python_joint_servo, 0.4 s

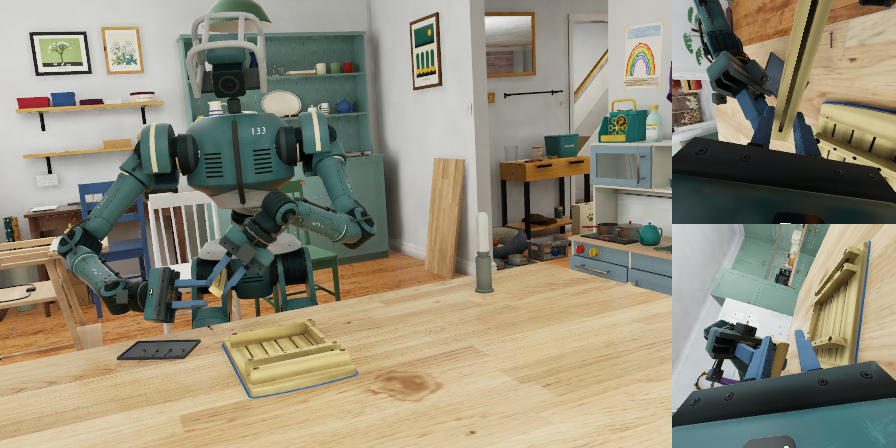R joints 29 40 -52 84 -19 36 -54, 521 -83 127, 42 91 5, 46 -16 -87, 31. L joints 43 12 -41 87 68 -80 48, 485 -51 135, 0 -69 -72, -2 72 -69, 27. Torso joints 385. Base. Camera 1741 74 447, -98 11 -16, 12 99 -8
right.servo_j([0.512, 0.699, -0.899, 1.463, -0.329, 0.629, -0.942])
right.gripper.move(0.031)
left.servo_j([0.753, 0.206, -0.724, 1.518, 1.192, -1.404, 0.837])
left.gripper.move(0.027)
torso.move(0.385)
base.move(0.000, 0.000, 0.000)

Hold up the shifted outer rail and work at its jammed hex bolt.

right.servo_j([0.508, 0.686, -0.909, 1.457, -0.340, 0.616, -0.950])
right.gripper.move(0.030)
left.servo_j([0.754, 0.200, -0.721, 1.521, 1.199, -1.395, 0.827])
left.gripper.move(0.000)
